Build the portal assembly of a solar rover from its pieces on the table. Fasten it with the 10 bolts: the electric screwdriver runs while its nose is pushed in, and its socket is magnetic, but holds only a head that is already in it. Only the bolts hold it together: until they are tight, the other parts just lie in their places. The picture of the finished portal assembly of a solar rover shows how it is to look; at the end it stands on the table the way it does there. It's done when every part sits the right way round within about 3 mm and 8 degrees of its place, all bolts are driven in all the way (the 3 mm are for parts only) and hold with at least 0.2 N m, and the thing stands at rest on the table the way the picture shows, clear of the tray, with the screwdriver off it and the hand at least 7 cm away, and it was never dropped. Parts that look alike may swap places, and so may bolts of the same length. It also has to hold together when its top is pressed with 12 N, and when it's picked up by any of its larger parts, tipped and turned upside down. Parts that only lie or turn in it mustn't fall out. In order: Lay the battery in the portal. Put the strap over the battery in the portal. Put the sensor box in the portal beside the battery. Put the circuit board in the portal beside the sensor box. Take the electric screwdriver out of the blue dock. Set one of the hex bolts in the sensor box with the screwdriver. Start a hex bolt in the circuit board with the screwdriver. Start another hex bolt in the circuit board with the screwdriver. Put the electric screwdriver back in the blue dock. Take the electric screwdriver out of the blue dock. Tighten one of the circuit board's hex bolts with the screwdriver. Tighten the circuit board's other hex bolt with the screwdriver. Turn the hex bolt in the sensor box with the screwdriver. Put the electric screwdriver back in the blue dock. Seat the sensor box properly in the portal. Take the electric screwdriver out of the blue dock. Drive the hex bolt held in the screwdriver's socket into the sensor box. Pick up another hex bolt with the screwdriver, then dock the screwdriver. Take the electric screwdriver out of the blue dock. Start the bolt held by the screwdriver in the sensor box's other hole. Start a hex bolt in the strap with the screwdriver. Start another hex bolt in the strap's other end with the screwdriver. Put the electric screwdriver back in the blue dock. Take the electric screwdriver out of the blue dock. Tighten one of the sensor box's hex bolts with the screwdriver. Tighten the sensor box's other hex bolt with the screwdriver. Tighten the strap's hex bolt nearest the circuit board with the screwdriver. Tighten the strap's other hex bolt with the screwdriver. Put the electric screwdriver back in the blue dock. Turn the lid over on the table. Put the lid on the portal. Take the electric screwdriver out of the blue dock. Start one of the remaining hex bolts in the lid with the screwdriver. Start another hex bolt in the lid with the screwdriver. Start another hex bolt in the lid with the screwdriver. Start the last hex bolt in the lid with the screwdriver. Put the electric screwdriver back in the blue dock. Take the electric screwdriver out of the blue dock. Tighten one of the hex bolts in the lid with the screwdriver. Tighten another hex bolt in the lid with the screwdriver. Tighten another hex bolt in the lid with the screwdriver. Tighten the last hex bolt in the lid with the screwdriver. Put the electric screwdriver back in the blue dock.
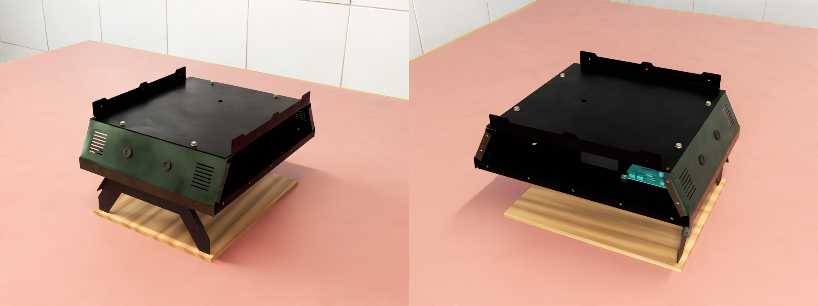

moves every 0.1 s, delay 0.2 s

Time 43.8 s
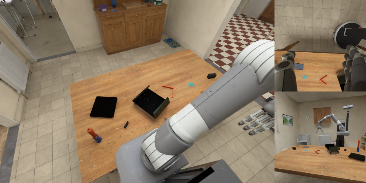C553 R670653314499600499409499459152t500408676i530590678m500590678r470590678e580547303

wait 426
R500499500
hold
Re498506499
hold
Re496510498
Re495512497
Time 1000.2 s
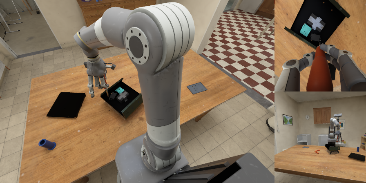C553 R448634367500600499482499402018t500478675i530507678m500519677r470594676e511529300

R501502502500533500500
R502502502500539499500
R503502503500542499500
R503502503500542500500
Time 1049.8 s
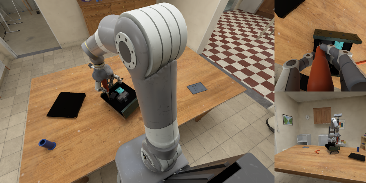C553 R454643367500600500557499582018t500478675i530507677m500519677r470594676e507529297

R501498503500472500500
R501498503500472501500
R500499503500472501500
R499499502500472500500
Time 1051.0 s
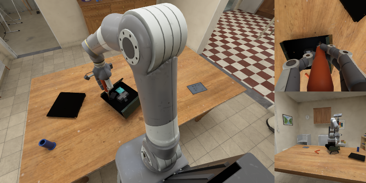C553 R453642370500600501435499576018t500478675i530507678m500519677r470594676e508529300

R498500501499472500500
R498499501499472500500
R498499500500472500500
R498499500500472500500
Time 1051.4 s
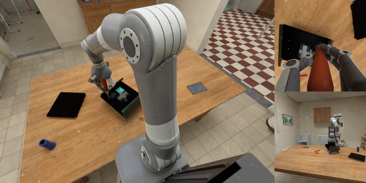C553 R451643371500600500408500540018t500478675i530507678m500519677r470594676e508530302

R497499500500472500500e504501505
R497499500500472500500
R497499500500472500500
R497499499500472501500
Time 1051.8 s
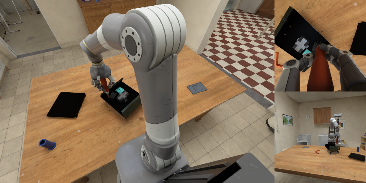C553 R450643370500600500400500497018t500478675i530507677m500519677r470594676e509530304

R498499499500473500500
R499499498500473500500
R499499498500472500500
R499498498500472500500
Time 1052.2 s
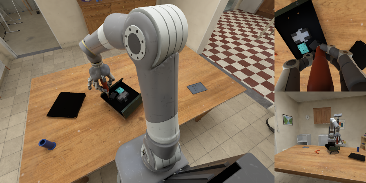C553 R449643370500600500411500455018t500478675i530507678m500519677r470594676e510531305

R499499498500472500500
R499499498500472500500
R499499497500472500500
R499499497500474500500
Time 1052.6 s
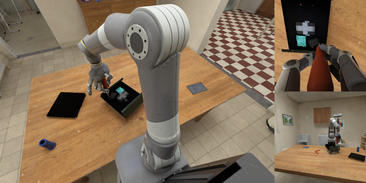C553 R448643369500600500438500421018t500478675i530507677m500519677r470594676e511530305

R499499498499478500500
R500499498499482500500
R500499499500487500500
R500499499500492500500
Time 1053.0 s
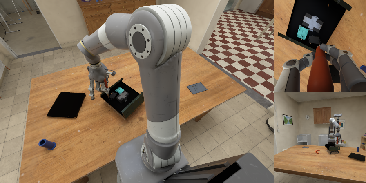C553 R448643367500600499474499403018t500478675i530507678m500519677r470594676e512530306

hold
hold
R500499499
hold
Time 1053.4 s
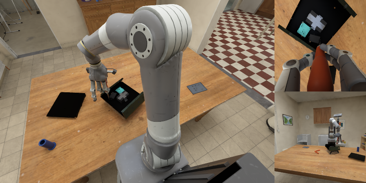C553 R448643367500600499487499401018t500478675i530507677m500519677r470594676e513531306

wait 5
R500498500
R500496500
R500494501
R500494500
R500490500
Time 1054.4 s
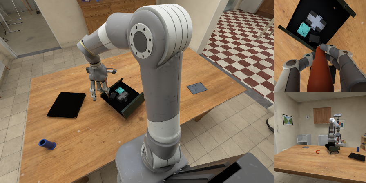C553 R448642367500600499487499401018t500478675i530507678m500519677r470594676e513530305

R500484501
R501481501
R501484500
R501489499
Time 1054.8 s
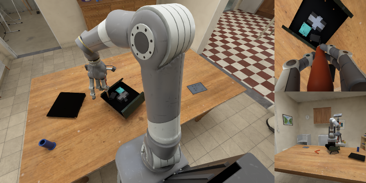C553 R448637367500600499487499401018t500478675i530507678m500519677r470594676e513530304

hold
hold
hold
hold
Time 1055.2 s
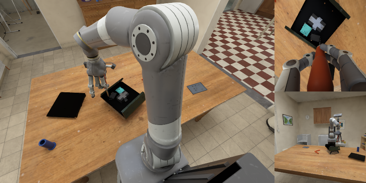C553 R448633367500600499487499401018t500478675i530507678m500519677r470594676e514529302

hold
hold
hold
hold
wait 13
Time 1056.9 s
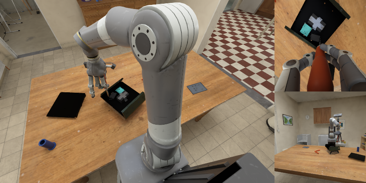C553 R448633367500600499487499401018t500478675i530507678m500519677r470594676e514529302

hold
hold
hold
hold
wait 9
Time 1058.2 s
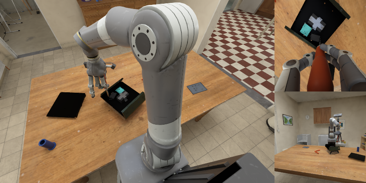C553 R448633367500600499487499401018t500478675i530507678m500519677r470594676e514529302

hold
hold
hold
hold
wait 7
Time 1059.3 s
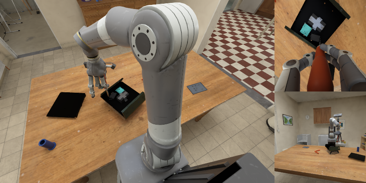C553 R448633367500600499487499401018t500478675i530507678m500519677r470594676e514529302

hold
hold
hold
hold
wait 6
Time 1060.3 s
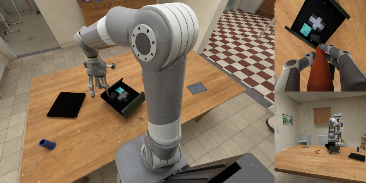C553 R448633367500600499487499401018t500478675i530507678m500519677r470594676e514529302

hold
hold
hold
hold
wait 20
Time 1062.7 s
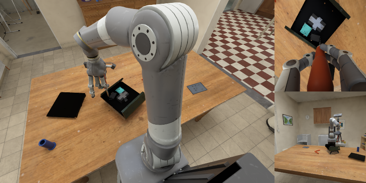C553 R448633367500600499487499401018t500478675i530507678m500519677r470594676e514529302

hold
hold
hold
hold
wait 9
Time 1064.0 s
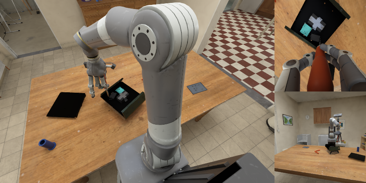C553 R448633367500600499487499401018t500478675i530507678m500519677r470594676e514529302

hold
hold
hold
hold
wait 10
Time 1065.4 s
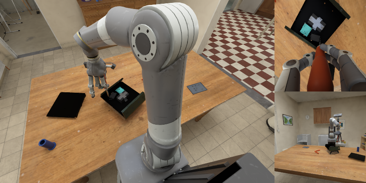C553 R448633367500600499487499401018t500478675i530507678m500519677r470594676e514529302

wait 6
Ri500488495
hold
hold
hold
hold
hold
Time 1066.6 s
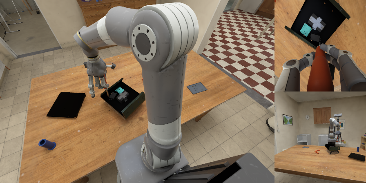C553 R448633367500600499487499401018t500478675i530507678m500519677r470594676e514529302

hold
R502499504
R505500511
R509502518500499500500
R513502524
R514502525
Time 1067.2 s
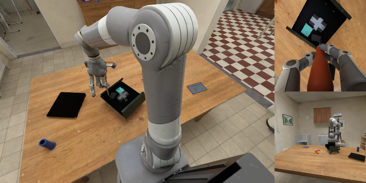C553 R449633369500600499487499401018t500478675i530507678m500519677r470594676e514529303

R513503521
R509506515
R505510507
R502510502i500488494
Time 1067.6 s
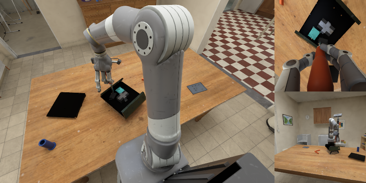C553 R455635379500600499488499401018t500478675i530507678m500519677r470594676e515531309

R501507500
R500505499
R500503499
R499502498
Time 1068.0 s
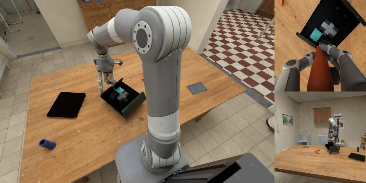C553 R456640381500600499488499401018t500478675i530507678m500519677r470594676e514533311

R499500497
R499499496
R498499495
R498499495
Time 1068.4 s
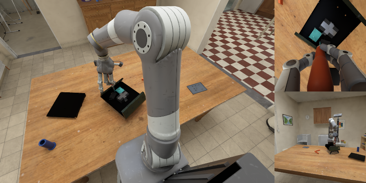C553 R456641381500600499488499401018t500478675i530507678m500519677r470594676e514533312

R498498496
R499498496
R499498496
R499498496
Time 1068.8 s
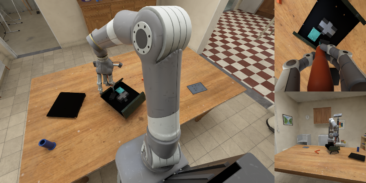C553 R455641379500600499488499401018t500478675i530507678m500519677r470594676e514532310

R499498495
R499498496
R499497497
R500495499
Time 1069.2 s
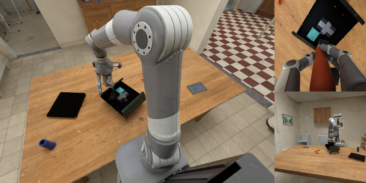C553 R455641377500600500488500401018t500478675i530507678m500519677r470594676e514532309

R501493500
R501487501
R500479502
R500477502
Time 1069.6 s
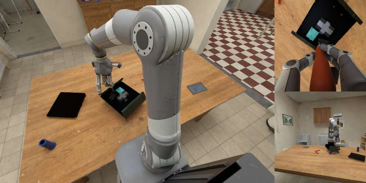C553 R455638376500600499488499401018t500478675i530507678m500519677r470594676e515531308

R500483500
R499490500
R500495500
R500498500
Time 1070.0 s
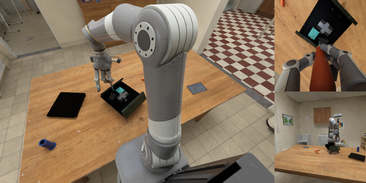C553 R455631377500600499488499401018t500478675i530507678m500519677r470594676e515530306

hold
hold
hold
hold
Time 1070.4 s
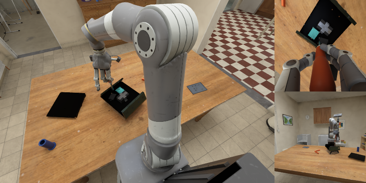C553 R454630377500600499488499401018t500478675i530507678m500519677r470594676e515530305

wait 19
Rt500524489
hold
hold
hold
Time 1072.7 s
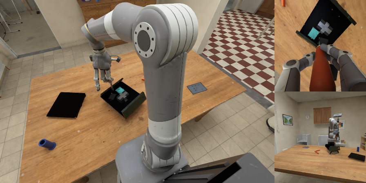C553 R454630377500600499488499401018t500478675i530507678m500519677r470594676e515530305

hold
hold
hold
hold
hold
hold
Rm500474488
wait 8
Ri500487494
hold
hold
hold
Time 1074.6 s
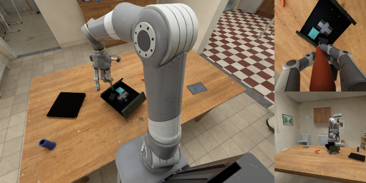C553 R454630377500600499488499401018t500478675i530507678m500519677r470594676e515530305

hold
hold
hold
hold
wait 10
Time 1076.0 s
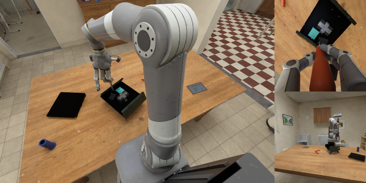C553 R454630377500600499488499401018t500478675i530507678m500519677r470594676e515530305

hold
hold
hold
hold
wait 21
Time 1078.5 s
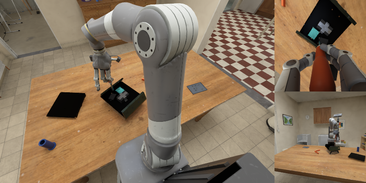C553 R454630377500600499488499401018t500478675i530507678m500519677r470594676e515530305

hold
Rt500523490
hold
hold
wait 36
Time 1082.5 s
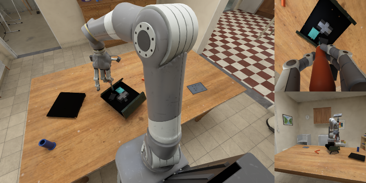C553 R454630377500600499488499401018t500478675i530507678m500519677r470594676e515530305

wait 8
R500497500
R500491499
R500482498
R498474497500501500500
R494471497500503500500
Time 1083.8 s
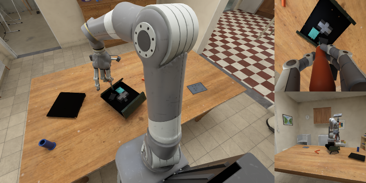C553 R454628377500600499488499401018t500478675i530507678m500519677r470594676e515530305

R481479492500508500500
R468490486500514500500
R461498482500516500500
R459502481500517500500
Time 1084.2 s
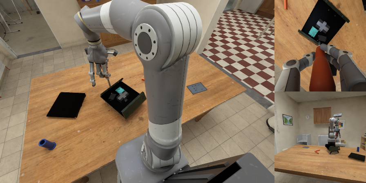C553 R450618375500600499482499402018t500478675i530507678m500519677r470594676e514529302

R457502481500518501500
R456501479500517501500
R458500475500517501500
R461499473500517501500
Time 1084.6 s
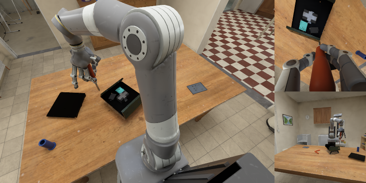C553 R432618367499600500456499410018t500478675i530507678m500519677r470594676e508531305

R462500472500518501500
R461503472500518501500
R462504470500517501500
R465504467500517501500
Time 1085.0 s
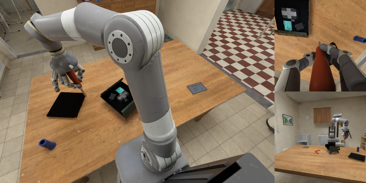C553 R413619355499600500434499425018t500478675i530507678m500519677r470594676e499534307

R467504465500517501500
R469503464500517501500
R471503463499516501500
R472503461499516501500
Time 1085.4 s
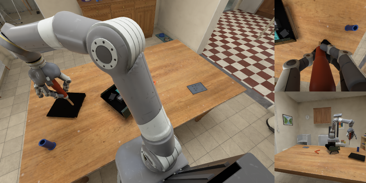C553 R397621341498600501416499446018t500478675i530507678m500519677r470594676e490537306

R473504461500517501500
R474505462500517501500
R473503460499516502500
R474502457499516501500
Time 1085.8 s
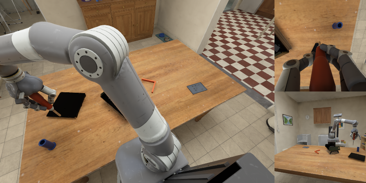C553 R384624324498600501405498469018t500478675i530507678m500519677r470594676e481539303

R477502455500516501500
R481504457500515501500
R486506466499512501500
R490509476499509501500
